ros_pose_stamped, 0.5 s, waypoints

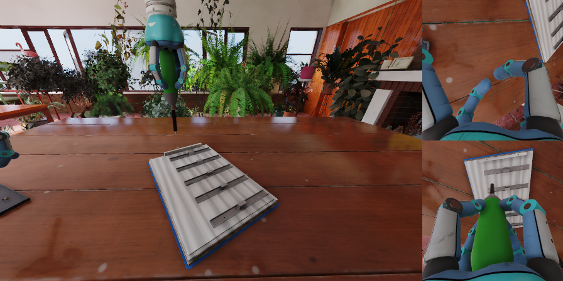R 545 -96 239, 1 -1 -100, -71 -71 0, 27, tips 0 -21 122, 20 0 122, 0 20 122, -21 0 122. L 474 208 115, -1 -57 -82, 36 -77 53, 10, tips 0 12 111, 96 0 108, 0 -12 111, -94 0 111. Base. Head -24 25. Camera 162 -37 259, 83 -36 -42, -40 -92 0
right_pose: {position: {x: 0.5453, y: -0.0960, z: 0.2387}, orientation: {x: 0.924, y: -0.383, z: 0.006, w: 0.001}}
right_gripper: {position: 0.0272}
right_thumb: {thumb_x: 0.0000, thumb_y: -0.0208, thumb_z: 0.1221}
right_index: {index_x: 0.0202, index_y: 0.0000, index_z: 0.1221}
right_middle: {middle_x: 0.0000, middle_y: 0.0199, middle_z: 0.1225}
right_ring: {ring_x: -0.0206, ring_y: 0.0000, ring_z: 0.1221}
left_pose: {position: {x: 0.4743, y: 0.2078, z: 0.1147}, orientation: {x: 0.939, y: 0.171, z: -0.059, w: 0.294}}
left_gripper: {position: 0.0101}
left_thumb: {thumb_x: 0.0000, thumb_y: 0.0118, thumb_z: 0.1111}
left_index: {index_x: 0.0963, index_y: 0.0000, index_z: 0.1081}
left_middle: {middle_x: 0.0000, middle_y: -0.0117, middle_z: 0.1108}
left_ring: {ring_x: -0.0940, ring_y: 0.0000, ring_z: 0.1105}
base: {forward: 0.0000, left: 0.0000, turn_left: 0.000}
head: {pan: -0.415, tilt: 0.437}

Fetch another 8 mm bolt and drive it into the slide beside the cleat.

right_pose: {position: {x: 0.5501, y: -0.0998, z: 0.2372}, orientation: {x: 0.924, y: -0.383, z: 0.008, w: 0.000}}
right_gripper: {position: 0.0128}
right_thumb: {thumb_x: 0.0000, thumb_y: 0.0102, thumb_z: 0.1008}
right_index: {index_x: -0.0188, index_y: 0.0060, index_z: 0.0911}
right_middle: {middle_x: 0.0020, middle_y: -0.0230, middle_z: 0.0825}
right_ring: {ring_x: 0.0165, ring_y: 0.0060, ring_z: 0.0941}
left_pose: {position: {x: 0.4963, y: 0.2865, z: 0.0858}, orientation: {x: 0.996, y: -0.040, z: 0.001, w: 0.073}}
left_gripper: {position: 0.0102}
left_thumb: {thumb_x: 0.0000, thumb_y: 0.0119, thumb_z: 0.1111}
left_index: {index_x: 0.0964, index_y: 0.0000, index_z: 0.1080}
left_middle: {middle_x: 0.0000, middle_y: -0.0118, middle_z: 0.1108}
left_ring: {ring_x: -0.0969, ring_y: 0.0000, ring_z: 0.1076}
base: {forward: 0.0001, left: 0.0000, turn_left: 0.000}
head: {pan: -0.417, tilt: 0.437}
